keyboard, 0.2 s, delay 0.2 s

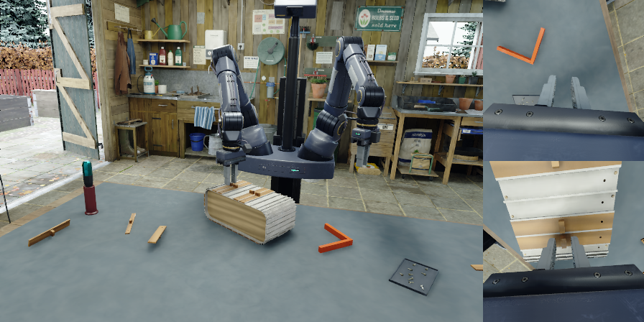R -28 423 1201, 0 100 1, -70 0 -71, 24. L 424 314 1121, 0 100 0, 70 0 71, 24. Base. Camera 567, 1 28 96, 100 -3 0

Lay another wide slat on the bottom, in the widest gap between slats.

R> a7 r32 w4
